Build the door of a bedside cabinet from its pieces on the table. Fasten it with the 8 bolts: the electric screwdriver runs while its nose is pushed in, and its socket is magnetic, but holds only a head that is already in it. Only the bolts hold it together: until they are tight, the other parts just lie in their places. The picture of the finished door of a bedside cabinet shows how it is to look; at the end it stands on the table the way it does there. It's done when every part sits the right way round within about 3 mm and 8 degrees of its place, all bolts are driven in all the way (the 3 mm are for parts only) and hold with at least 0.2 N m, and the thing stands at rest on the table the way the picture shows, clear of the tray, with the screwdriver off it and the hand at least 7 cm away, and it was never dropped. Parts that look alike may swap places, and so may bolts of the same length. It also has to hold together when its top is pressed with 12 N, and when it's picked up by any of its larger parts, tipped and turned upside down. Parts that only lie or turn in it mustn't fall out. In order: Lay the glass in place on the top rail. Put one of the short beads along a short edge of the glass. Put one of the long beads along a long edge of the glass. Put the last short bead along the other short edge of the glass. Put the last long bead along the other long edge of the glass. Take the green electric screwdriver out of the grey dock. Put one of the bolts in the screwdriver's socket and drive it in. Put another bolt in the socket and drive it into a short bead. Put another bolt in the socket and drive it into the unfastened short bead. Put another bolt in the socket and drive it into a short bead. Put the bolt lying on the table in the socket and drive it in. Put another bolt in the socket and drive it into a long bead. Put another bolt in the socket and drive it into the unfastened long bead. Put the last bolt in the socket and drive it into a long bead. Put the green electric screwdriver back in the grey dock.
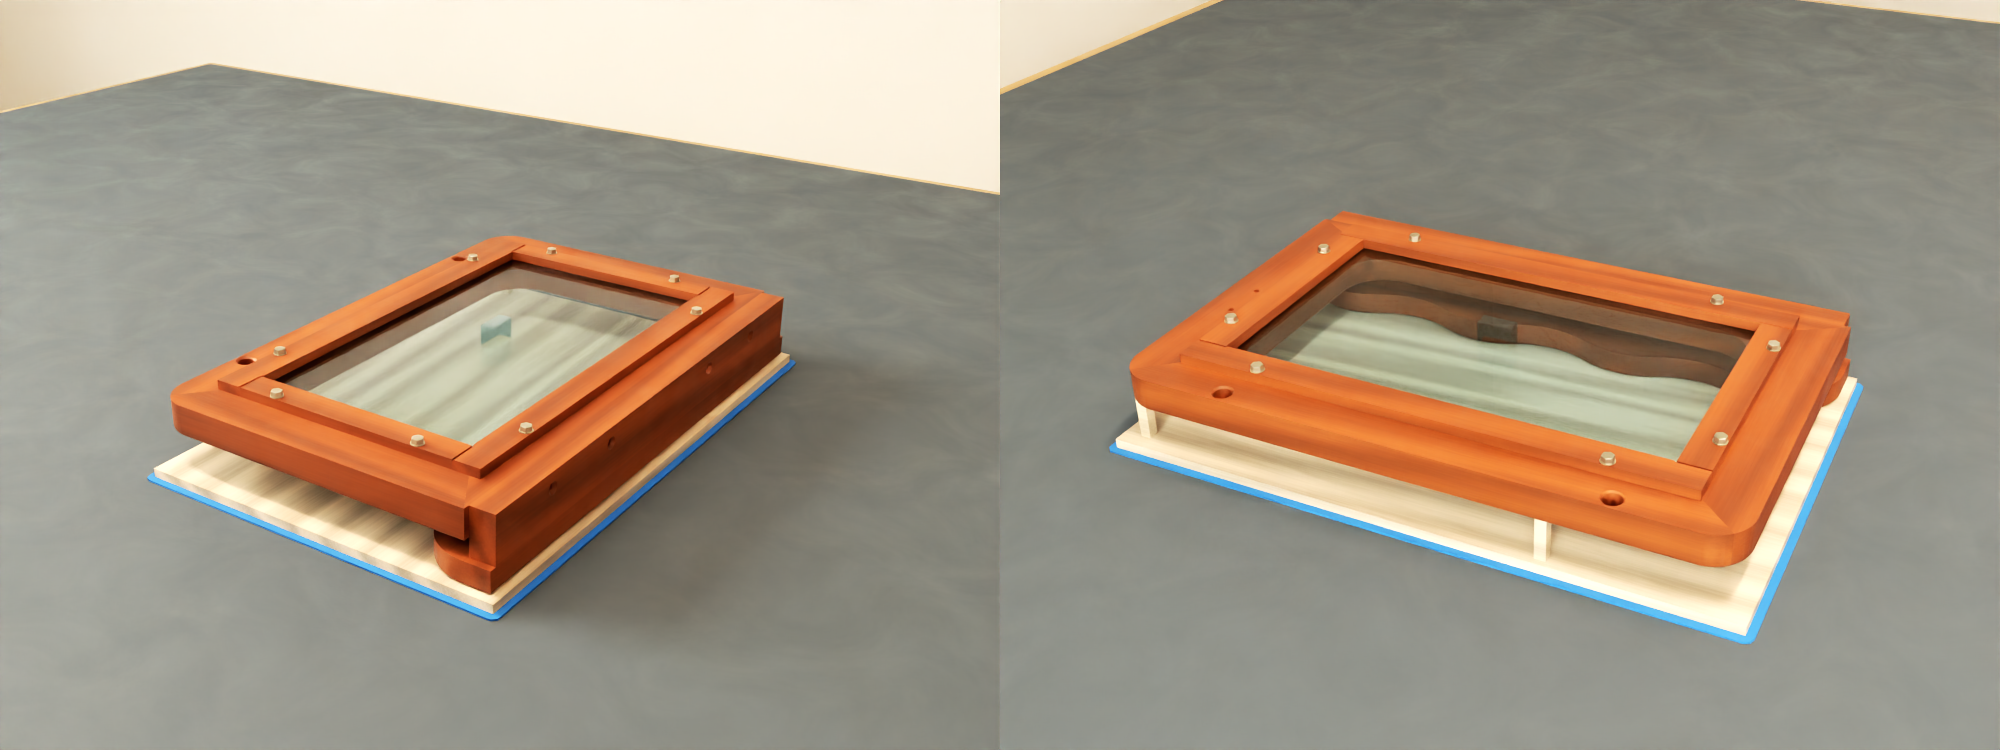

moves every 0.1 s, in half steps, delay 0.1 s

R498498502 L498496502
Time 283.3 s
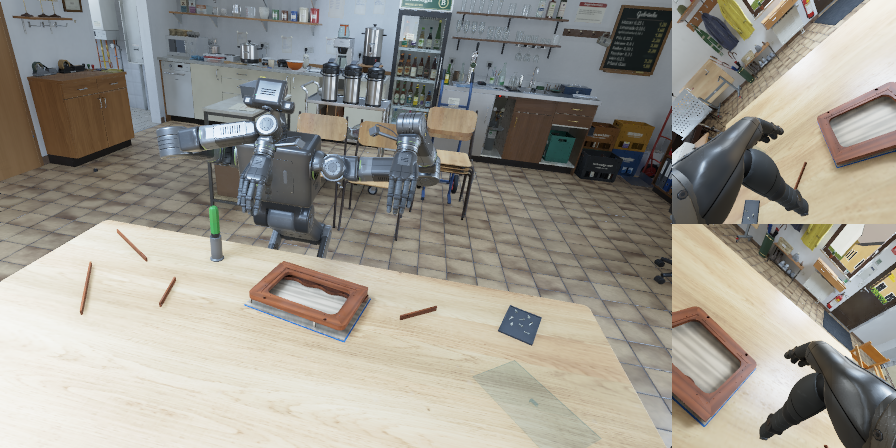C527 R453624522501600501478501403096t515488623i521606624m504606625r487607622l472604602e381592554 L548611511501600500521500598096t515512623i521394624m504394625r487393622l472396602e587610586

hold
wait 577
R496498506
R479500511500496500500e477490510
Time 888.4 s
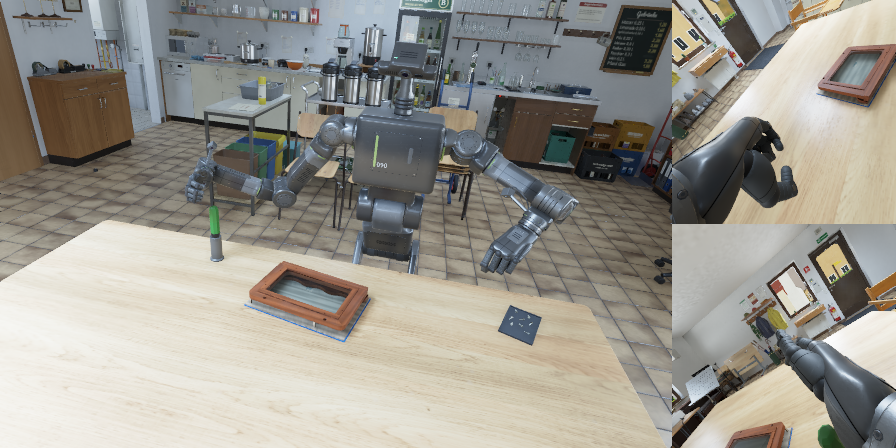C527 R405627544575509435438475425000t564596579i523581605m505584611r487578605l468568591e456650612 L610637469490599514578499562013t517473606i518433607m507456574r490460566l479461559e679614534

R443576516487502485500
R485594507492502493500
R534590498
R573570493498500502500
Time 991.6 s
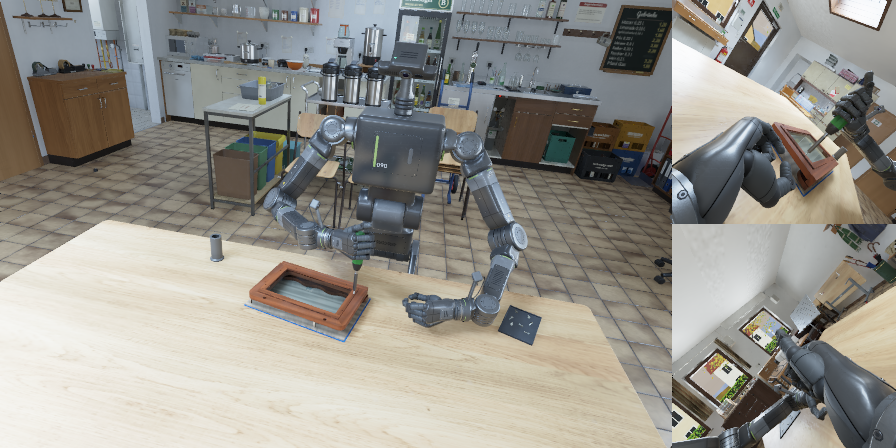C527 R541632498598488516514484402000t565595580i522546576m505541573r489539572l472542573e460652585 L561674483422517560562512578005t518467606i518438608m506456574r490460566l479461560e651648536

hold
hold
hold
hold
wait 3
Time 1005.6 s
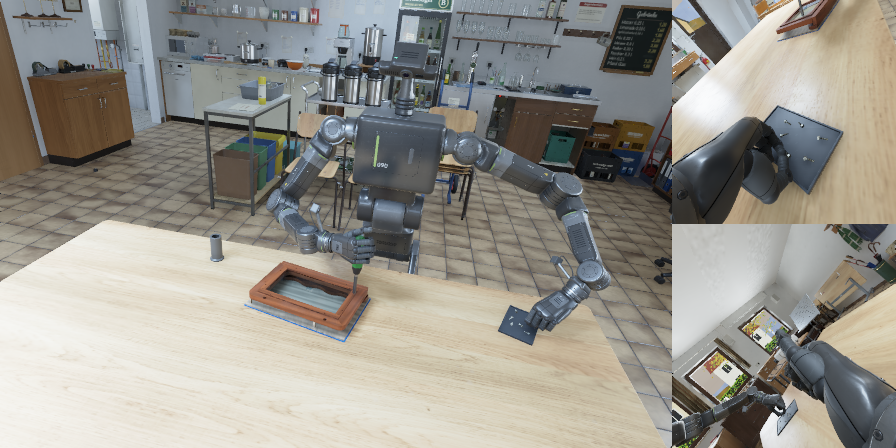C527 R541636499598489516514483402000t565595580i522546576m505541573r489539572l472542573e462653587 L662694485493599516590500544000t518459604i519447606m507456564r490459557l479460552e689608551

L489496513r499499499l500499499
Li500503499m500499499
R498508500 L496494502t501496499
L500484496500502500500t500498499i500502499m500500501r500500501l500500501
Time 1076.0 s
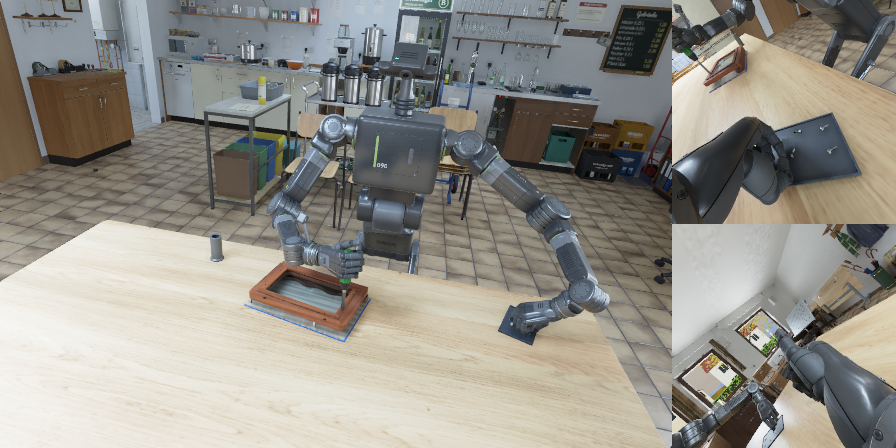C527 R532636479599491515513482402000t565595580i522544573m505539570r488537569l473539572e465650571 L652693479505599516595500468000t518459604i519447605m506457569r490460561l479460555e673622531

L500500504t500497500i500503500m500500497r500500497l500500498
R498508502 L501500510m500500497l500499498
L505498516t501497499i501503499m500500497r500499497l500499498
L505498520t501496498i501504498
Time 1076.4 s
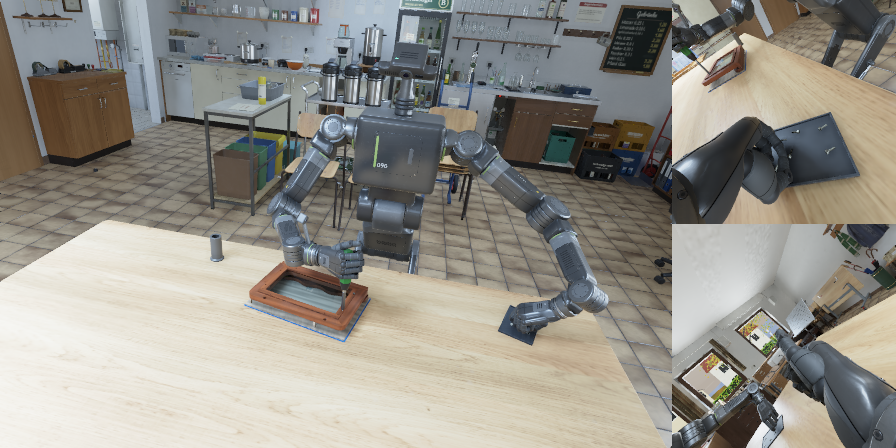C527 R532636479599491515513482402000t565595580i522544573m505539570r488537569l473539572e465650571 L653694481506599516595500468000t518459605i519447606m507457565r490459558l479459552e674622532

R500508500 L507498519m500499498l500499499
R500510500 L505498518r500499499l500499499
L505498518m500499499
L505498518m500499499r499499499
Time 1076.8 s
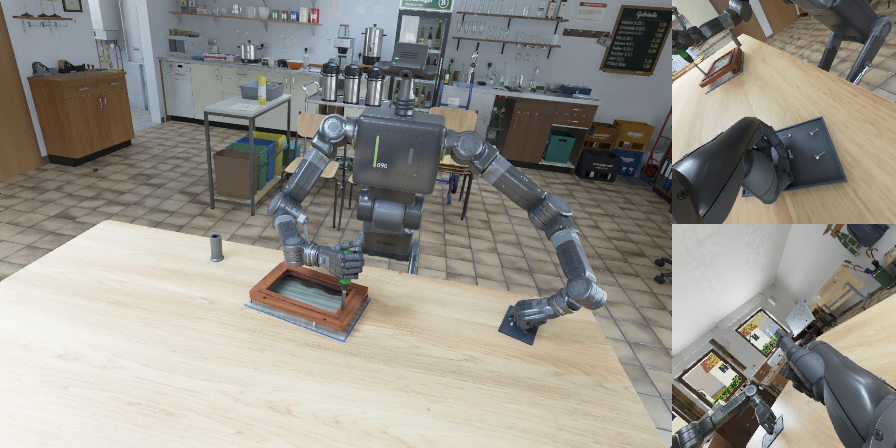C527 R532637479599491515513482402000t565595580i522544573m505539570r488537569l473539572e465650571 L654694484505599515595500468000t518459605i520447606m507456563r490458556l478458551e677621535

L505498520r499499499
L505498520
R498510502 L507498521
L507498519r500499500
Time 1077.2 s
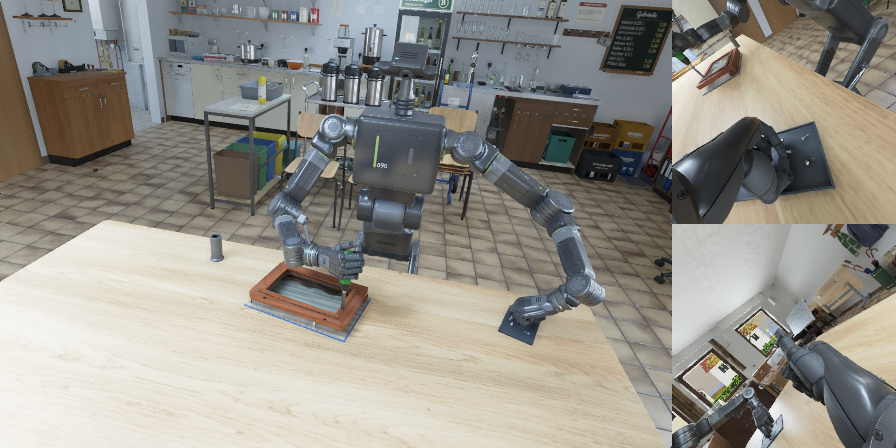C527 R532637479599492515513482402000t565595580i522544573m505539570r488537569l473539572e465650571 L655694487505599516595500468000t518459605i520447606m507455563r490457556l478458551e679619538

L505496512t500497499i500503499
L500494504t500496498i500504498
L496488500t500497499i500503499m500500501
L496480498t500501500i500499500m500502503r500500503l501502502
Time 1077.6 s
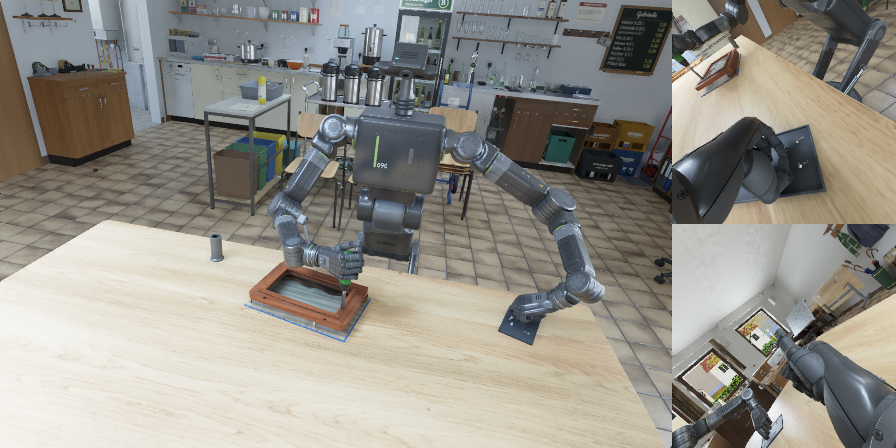C527 R532637479599492515513482403000t565595580i522544573m505539570r488537569l473539572e465650571 L656693489505599516595500468000t518459605i519447607m507455563r490457556l478458551e681618540

R500510500 L492474497502504500500t500506501i499494501m500502509r500504506l501503505
L486474495504510500500t500508502i499492501m500501506r500502505l501502508
L482478493506514500500t500506501m500500504
L485484491506514500500m500500502r500500502
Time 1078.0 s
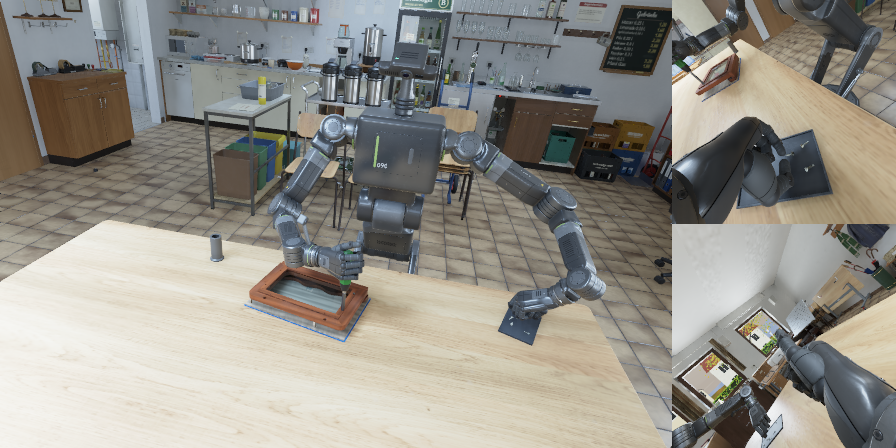C527 R532637479599492515513482402000t565595580i522544573m505539570r488537569l473539572e465650571 L654689488506598517593501463002t517466606i518440608m507457570r490459562l479461558e680618538

R498508498 L488490495504510500500t500501500m500500502r500500502
Lm500500502r500500502
R498508500l500500497 Lm500500502r500500502
L498498500m500500502r500500502
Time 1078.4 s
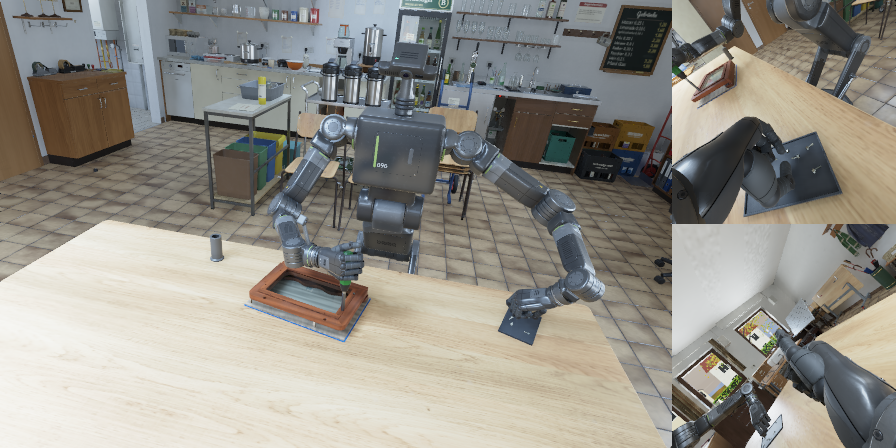C527 R532637479599491515513483402000t565595580i522544573m505539570r488537569l473539571e465650571 L653688488507598519591502459004t517467606i518439608m507457572r490459564l479461559e679618536

Lm500500502
Lr500500501
hold
hold
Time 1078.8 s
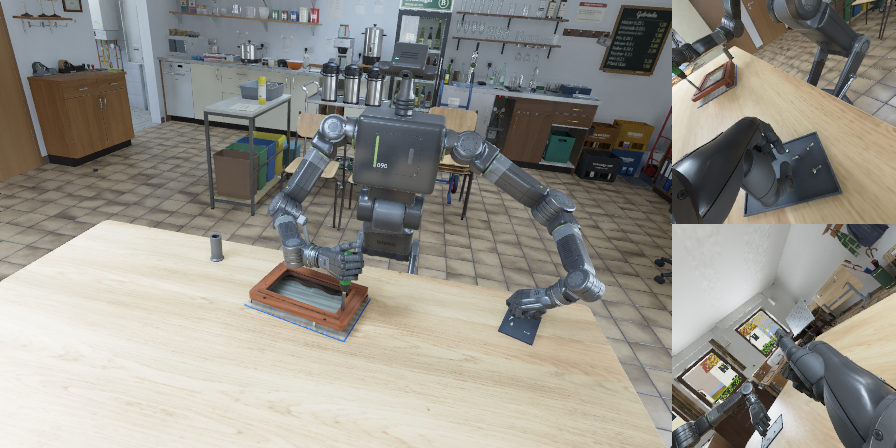C527 R532637479599491515513483402000t565595580i522544573m505539570r488537569l473539571e465650571 L653688488507598519591502459004t517467606i518439608m507457574r490459565l479461559e679618536

hold
hold
hold
Ri500500496m500502495r500501496l500500497
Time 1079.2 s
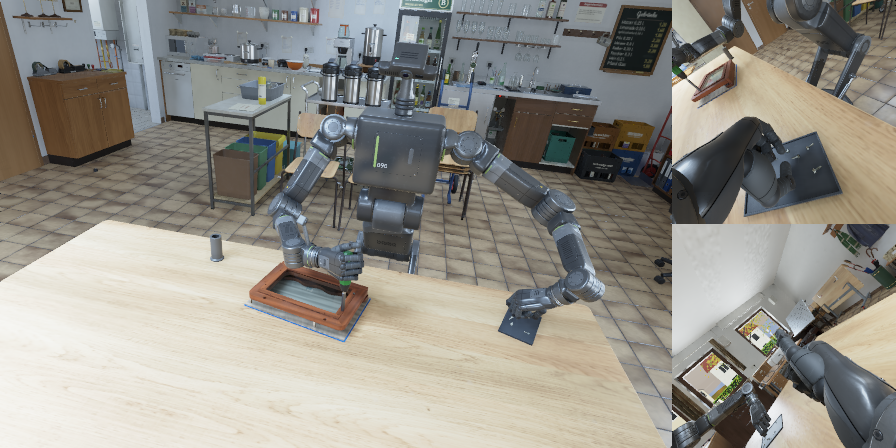C527 R532637479598491515514482403000t565595579i522543573m505539570r488537569l473538571e465650570 L653688488507598519591502459004t517467606i518439608m507457574r490459566l479461559e679618536

Rr500501495
hold
hold
hold
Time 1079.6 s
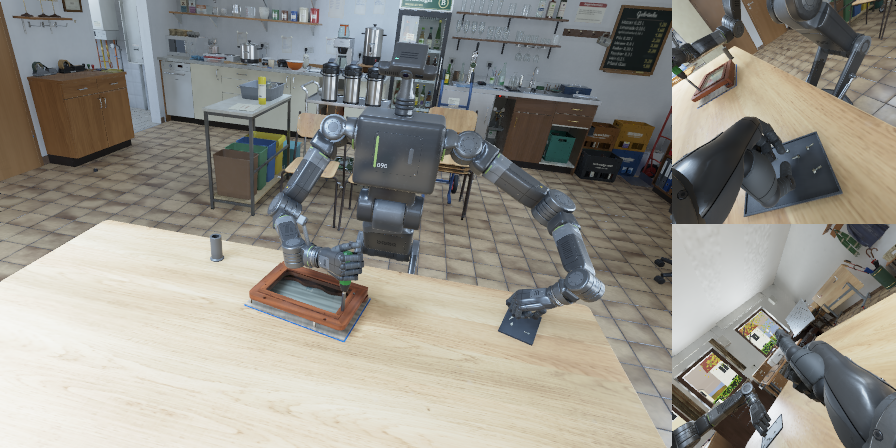C527 R532637479598491515513482402000t566595580i522543573m505539570r489536569l473538571e465650571 L653688488507598519591502459004t517467606i518439608m507457574r490459566l479461559e679618536

hold
hold
hold
hold
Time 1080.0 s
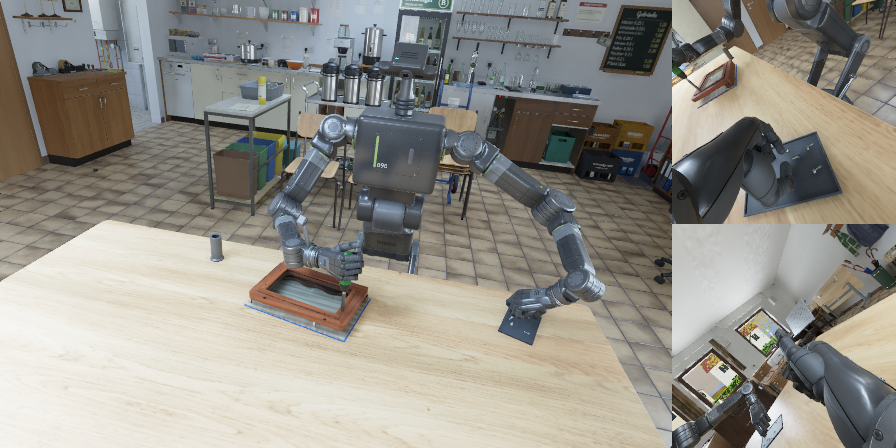C527 R532637479598491515513482402000t566595580i522543573m505539569r489536569l473538571e465650571 L653688488507598519591502459004t517467606i518439608m507457574r490459566l479461559e679618536

hold
hold
hold
hold
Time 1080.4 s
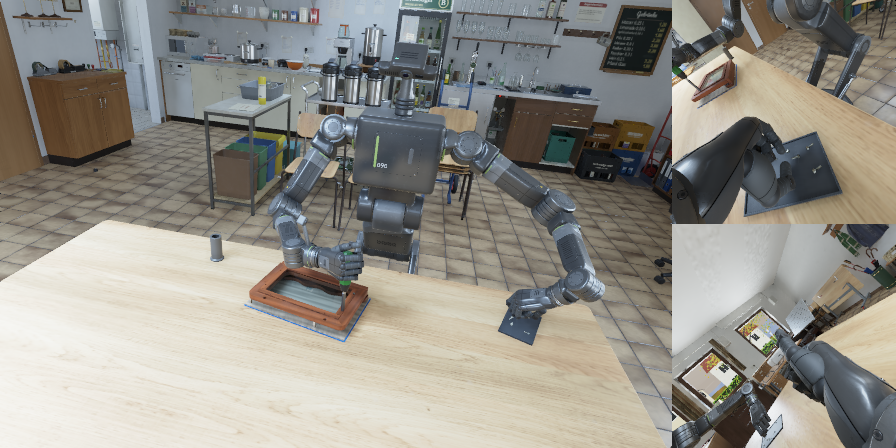C527 R532637479599491515513482402000t566595580i522543573m505539569r489536569l473538571e465650571 L653688488507598519591502459004t517467606i518439608m507457574r490459566l479461559e679618536

hold
hold
hold
hold
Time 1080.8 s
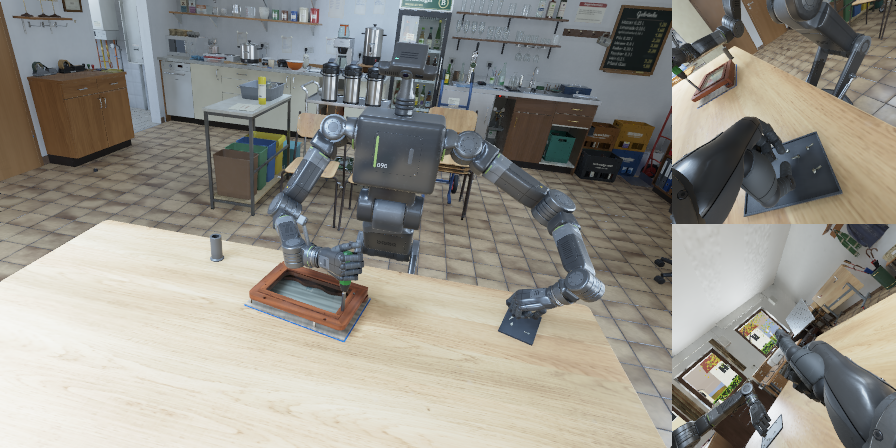C527 R532637479599491515513482402000t566595580i522543573m505539569r489536569l473538571e465650571 L653688488507598519591502459004t517467606i518439608m507457574r490459566l479461559e679618536

hold
hold
hold
hold
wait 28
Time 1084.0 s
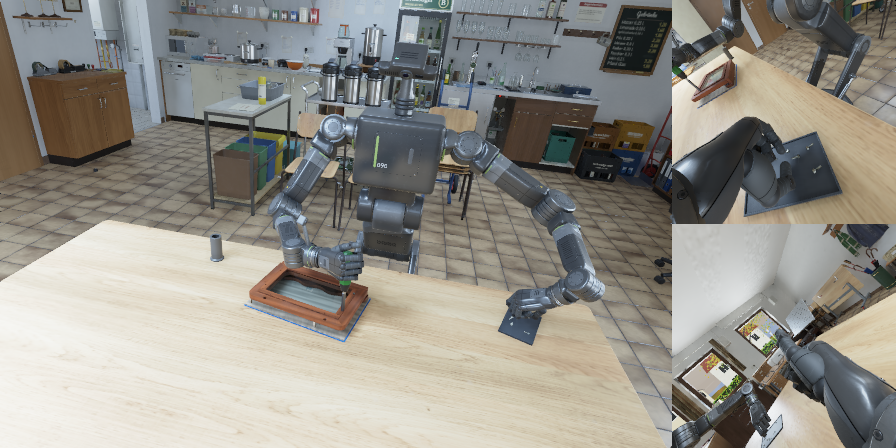C527 R532637479599491515513482402000t566595580i522543573m505539569r489536569l473538571e465650571 L653688488507598519591502459004t517467606i518439608m507457574r490459566l479461559e679618536

hold
hold
hold
hold
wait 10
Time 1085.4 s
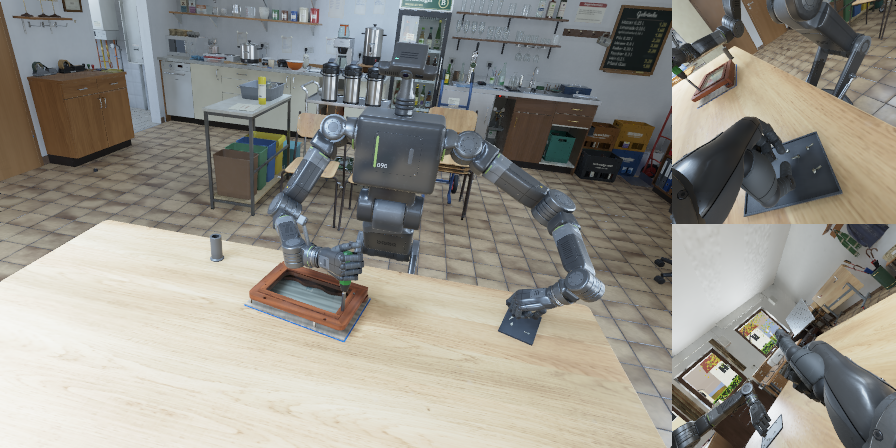C527 R532637479599491515513482402000t566595580i522543573m505539569r489536569l473538571e465650571 L653688488507598519591502459004t517467606i518439608m507457574r490459566l479461559e679618536

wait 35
L498500500500502500500i500501500
L498504506500512500500
L497510510502522502500
L497514516502530502500t500499500
L497516516504532502500
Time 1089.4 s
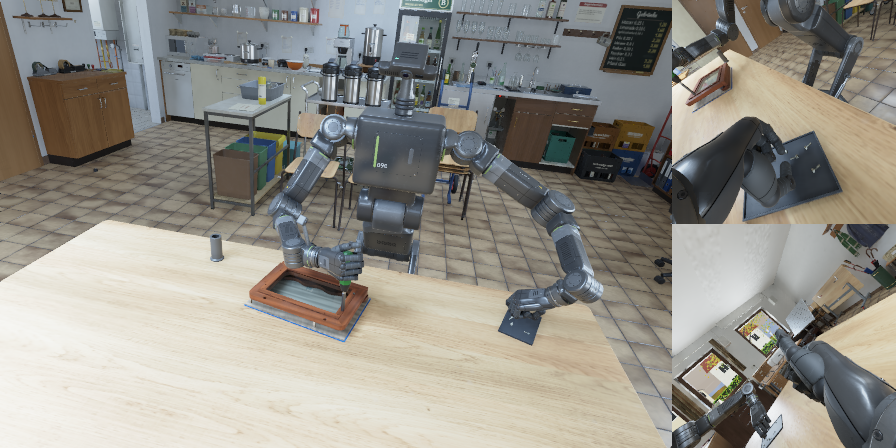C527 R532637479599491515513482402000t566595580i522543573m505539569r489536569l473538571e465650571 L653690489508598518586503448003t517467606i518440608m507457574r490459566l479461559e677620535

L497516514502526502500
L495514508502518502500
L498510504
L498508502
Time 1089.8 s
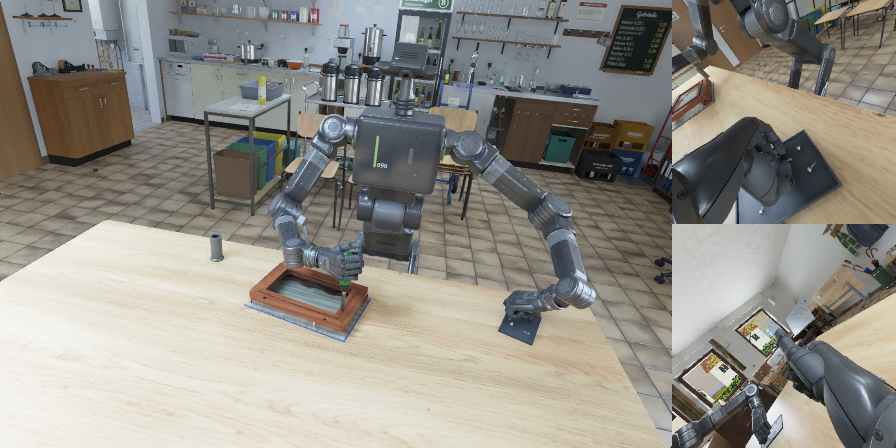C527 R532637478599491515513482402000t566595580i522543573m505539569r489536569l473538571e465650571 L652692491509598518578505438003t518466606i518440608m507457574r490459566l479461559e675622533

L500508500
L500508500
L498506500
L498506500
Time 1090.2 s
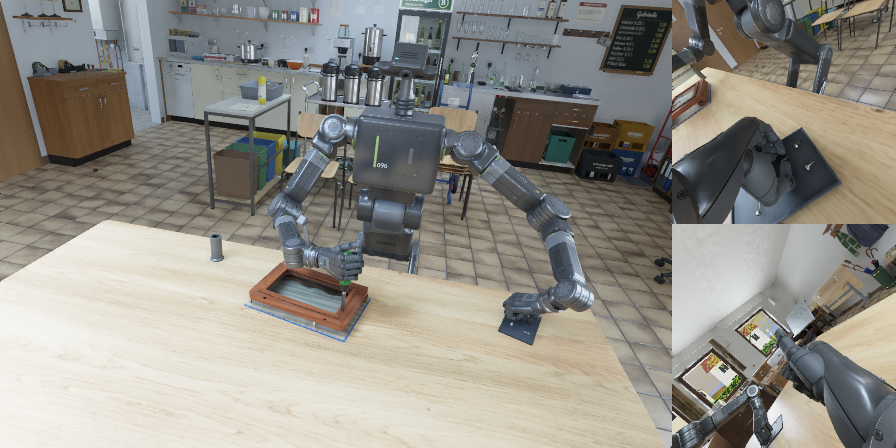C527 R532637479599491515513482402000t566595580i522543573m505539569r489536569l473538571e465650571 L653694491509598519578505437002t518466606i518440608m507457574r490459566l479461559e674623533

L498506500
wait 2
Lt499500501i500502500
Li500502499
Lt500498499i501504498m500499498r500500498l500500498
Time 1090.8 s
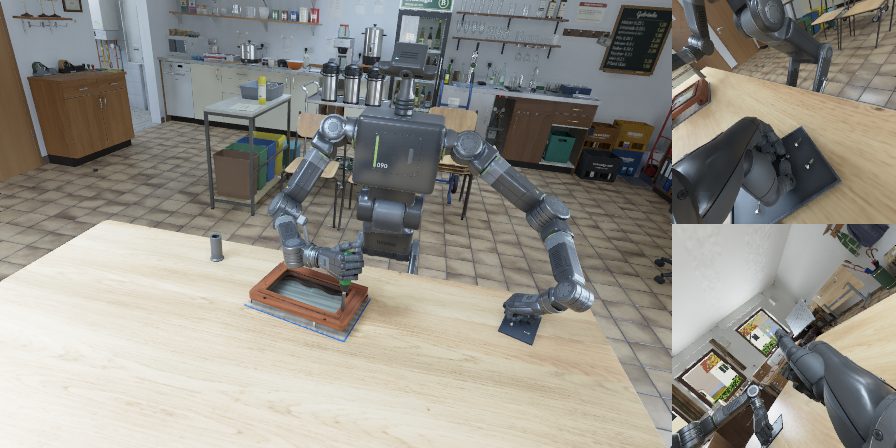C527 R532637479598491515513482402000t566595580i522543573m505539569r489536569l473538571e465650571 L653694491509598518578505437001t518465605i518441608m507457574r490459566l479461559e674623533

Lt500495498i501506497m500500497r500500497
Lm500500497l501500497
Lm500500497r500500497
R498498500500500500500 L498496500t500498501i500502500m500500497r500500497l501500498
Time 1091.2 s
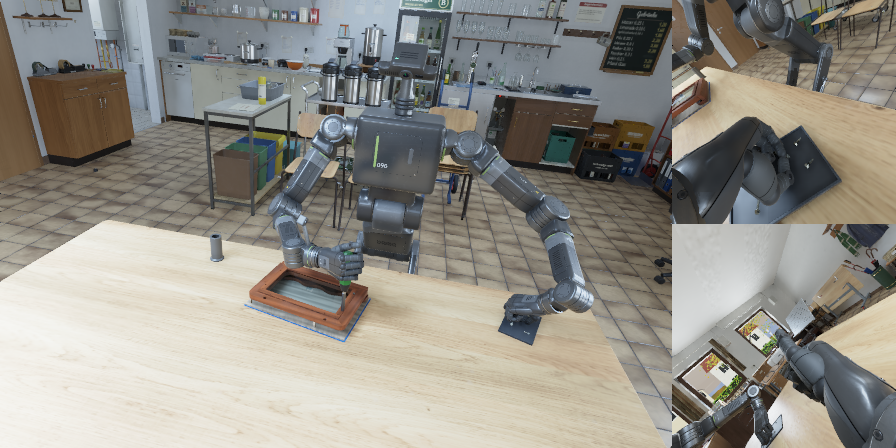C527 R532637478599491515513482402000t566595580i522543573m505539569r489536568l473538571e465650571 L653695491509598518578505437000t518461603i519446605m507457570r490460562l479461557e674623533

Lm500500497l500500498
Lt500497500i500502500m500500497r500500497l500500498
Rm500502495 Lt500496499i501504499m500500497l500500498
Lm500500497r500499497l500499498
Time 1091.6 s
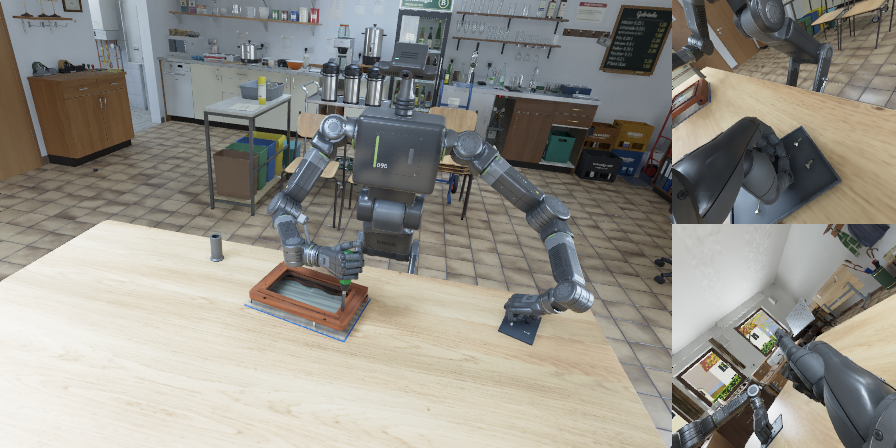C527 R532637478599492515514482403000t566595580i522543573m506538569r489536569l473538571e465650571 L652695491509598519578505437000t518460605i519447606m507457566r490460559l479461554e674623533

Lt499500500i500501500m500500497r500499497l500499498
Lt499502501i499498501m500499499r500498499l500499499
Lm500500503r500500503l500500502
Lm499500506r500501505l500501504
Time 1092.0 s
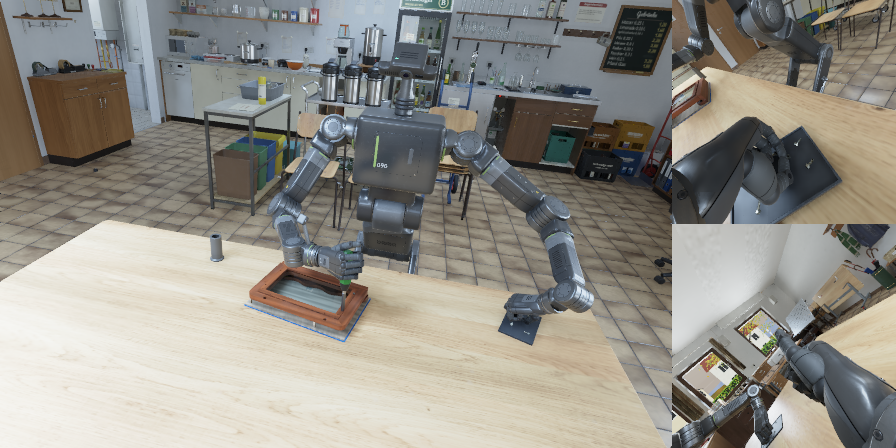C527 R532637479599492515513482402000t566595580i522543573m506538569r489536568l473538571e465650571 L652694491509598519578505437000t518460605i519446607m507456565r490458558l479460553e674623533

Li500498500m499500506r500501505l500501505
Lm500500505r500500504
Lr500500503
Lm500500502l500500501
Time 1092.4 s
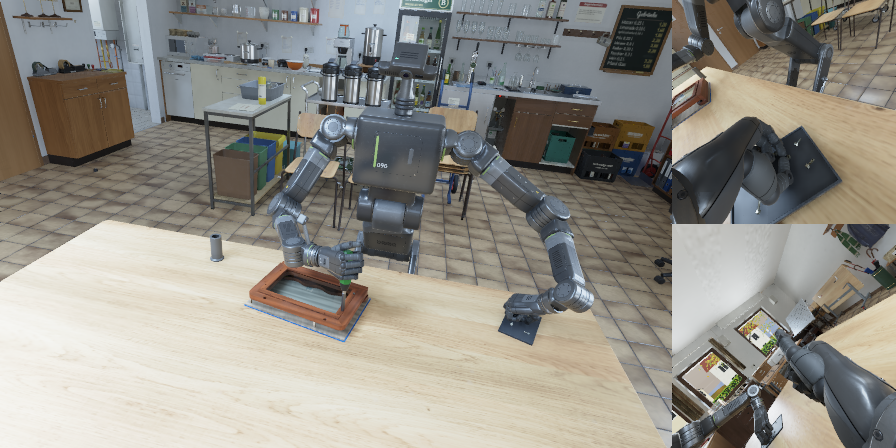C527 R532637479599492515513482402000t566595580i522543573m506538569r489536568l473538571e465650571 L652694491509598519578505437000t518461605i519444607m507457572r490459564l478461558e674623533

Li500501500
Lt500499500i500504499
Lt501496499i501506498m500500497r500500497l501499498
Lt500495498i501506497
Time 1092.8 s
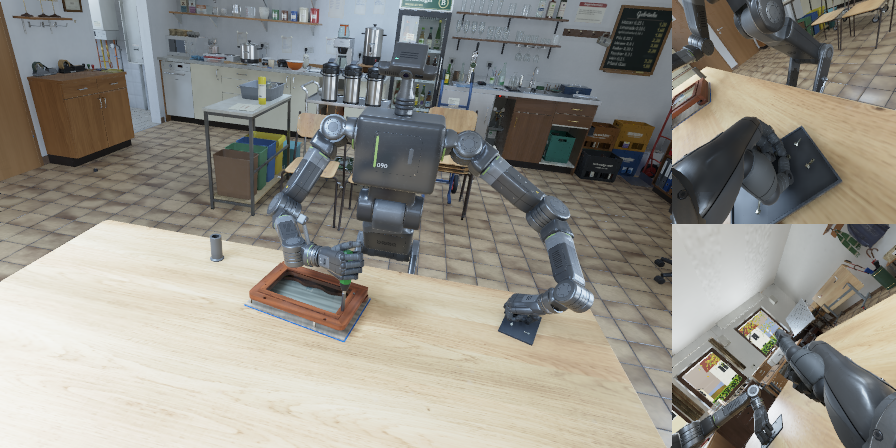C527 R532637478599492515513482402000t566595580i522543573m506538569r489536568l473538571e465650570 L652694491509598518578505437000t518460605i519446607m506457571r490459563l479460557e674623533

Li501505498m500500497l501499498
Lm500500497r500500497l500500498
Lm500500497l500500498
L498496500m500500497r500500497l500500498
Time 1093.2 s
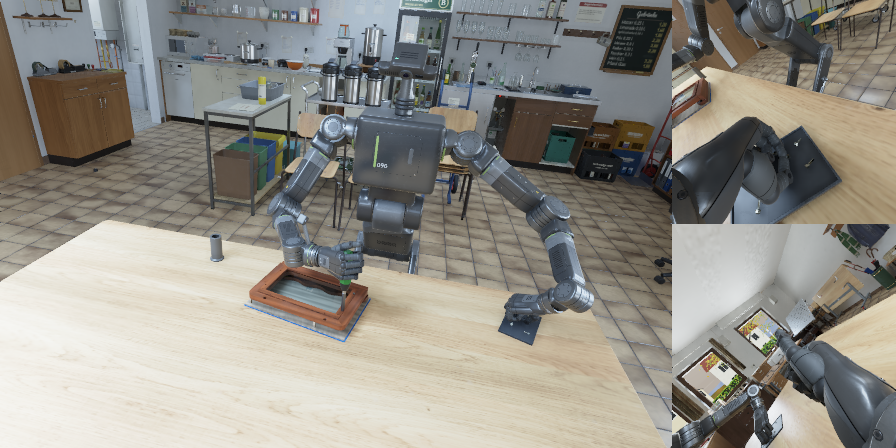C527 R532637478599492515513482402000t566595580i522543573m506538569r489536568l473538571e465650570 L652694491509598519578505437000t518460605i519447607m506457567r490460560l479460554e674623533

L498490500m500500497r500499497l500499498
L500482500m500500497l500499498
L500474502t501496498m500499498l500499498
L498472502m500499498r499499498l500499498
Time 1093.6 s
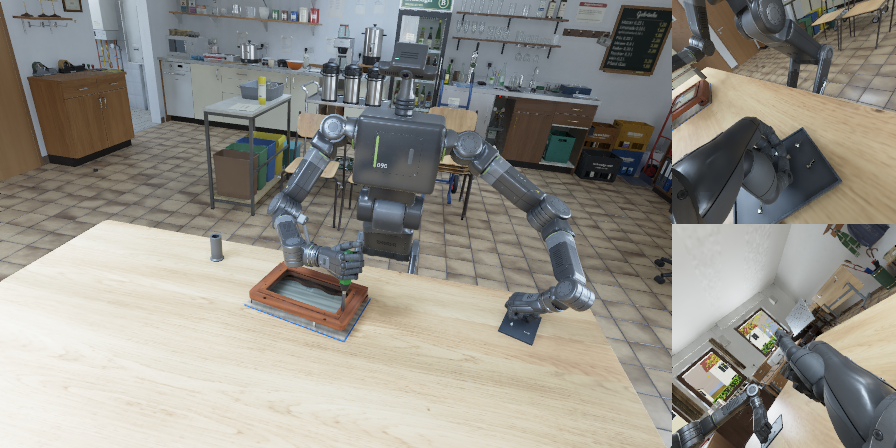C527 R532637478599492515513482402000t566595580i522543573m506538569r489536568l473538571e465650570 L653692491509598518578505437000t518460605i519447607m506456564r490459557l479459552e675622533

L498472502
L498476502t501495498m500499499
Lr500499499
hold
